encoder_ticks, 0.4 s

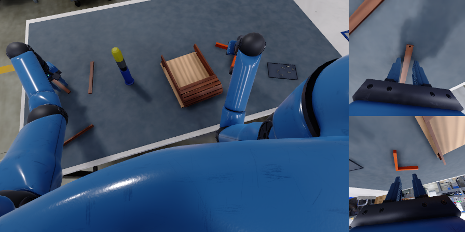R joints 25 10 125 0 -95 0, 524 -424 144, 58 -28 -77, 43 90 -1, 30. L joints 18 47 50 0 -96 19, 660 403 21, 1 0 -100, -60 80 0, 32. Torso joints 565. Base. Camera 85 -16 705, 35 -10 -93, -28 -96 0
2335,2156,3476,2047,969,2046,30,2252,2578,2613,2048,954,2262,32,565,0,0,2048

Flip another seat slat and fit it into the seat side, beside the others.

2335,2156,3475,2047,969,2046,30,2250,2579,2595,2048,971,2264,32,565,0,0,2048
